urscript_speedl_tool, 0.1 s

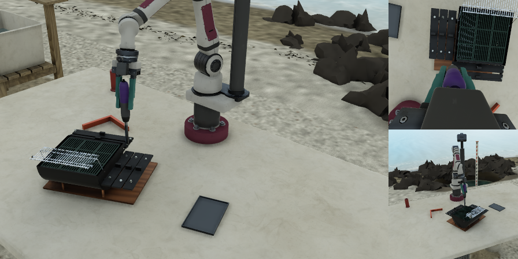R -210 603 1239, -7 96 -26, -97 -1 25, 29. Camera 839, 1 49 87, 100 -1 0

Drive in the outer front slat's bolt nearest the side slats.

speedl(in_tool([0.002, -0.002, -0.010, 0.00, 0.00, 0.00]), a=5)
rq_move(254)
